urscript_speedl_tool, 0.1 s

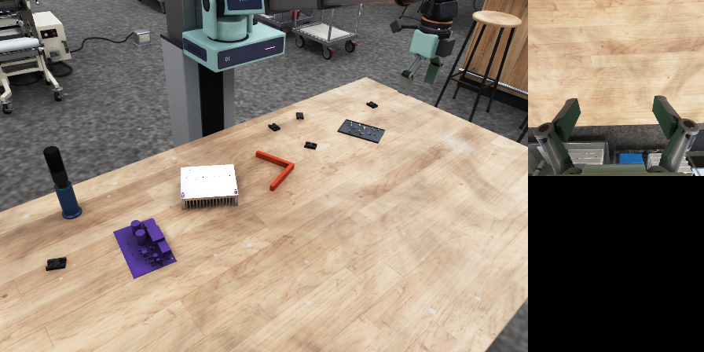R 375 389 864, 0 100 -1, 77 1 64, 96. Base. Camera 723, 3 61 79, 100 -4 0

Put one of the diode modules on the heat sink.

speedl(in_tool([0.018, 0.004, 0.020, 0.00, 0.00, 0.09]), a=5)
rq_move(106)
set_base([0.000, 0.000, 0.00])
